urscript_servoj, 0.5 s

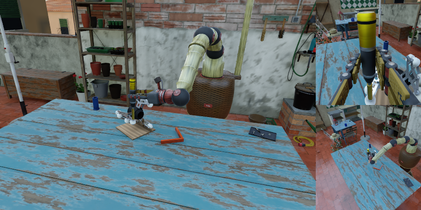R joints 10 59 17 54 -75 90 -50, 700 -388 271, -32 -93 -19, -95 33 0, 30. Torso joints 253. Base. Camera 1643 -17 664, -89 -22 -41, -25 97 2
servoj([0.1727, 1.0215, 0.2907, 0.9446, -1.3105, 1.5626, -0.8685])
rq_move(197)
set_torso([0.253])
set_base([0.000, 0.000, 0.0000])

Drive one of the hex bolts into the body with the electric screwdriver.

servoj([0.1698, 1.0196, 0.2922, 0.9469, -1.3100, 1.5647, -0.8657])
rq_move(255)
set_base([0.000, 0.000, -0.0001])
